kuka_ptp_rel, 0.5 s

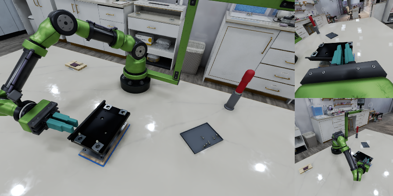R joints 33 59 15 75 4 126 -2, 438 -3 131, -18 97 -16, 98 19 2, 12. Camera 607 294 500, -70 -25 -67, -38 92 6

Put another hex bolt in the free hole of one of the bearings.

PTP_REL {A1 -1.64, A2 -3.45, A3 6.33, A4 0.81, A5 -10.40, A6 -0.40, A7 -9.72}
